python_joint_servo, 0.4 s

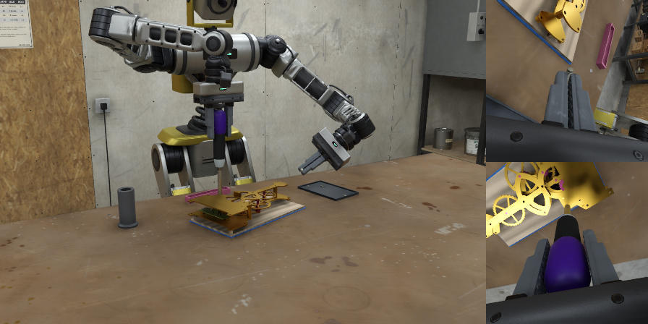R joints 111 36 -112 89 -74 81 48, 495 -185 212, 1 0 -100, 0 -100 0, 34. L joints 41 36 -47 79 -72 73 -28, 458 88 75, -12 -84 -52, -68 -31 67, 2. Torso joints 383. Base. Camera 1576 -684 450, -86 45 -25, 46 89 -1
right.servo_j([1.930, 0.636, -1.959, 1.550, -1.285, 1.410, 0.838])
right.gripper.move(0.034)
left.servo_j([0.708, 0.627, -0.818, 1.380, -1.253, 1.282, -0.488])
left.gripper.move(0.002)
torso.move(0.383)
base.move(0.000, 0.000, 0.000)

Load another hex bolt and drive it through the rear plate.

right.servo_j([1.922, 0.637, -1.963, 1.550, -1.288, 1.401, 0.838])
right.gripper.move(0.000)
left.servo_j([0.620, 0.547, -0.687, 1.289, -1.144, 1.325, -1.172])
left.gripper.move(0.004)
